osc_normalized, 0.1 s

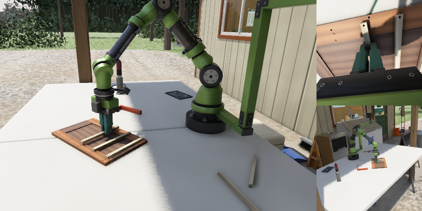R 404 29 30, 0 0 -100, -62 78 0, 10. Camera 393 787 382, -22 -92 -33, -97 22 2

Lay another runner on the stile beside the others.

[0.001, -0.002, -0.008, 0.000, 0.000, 0.000, 0.99]
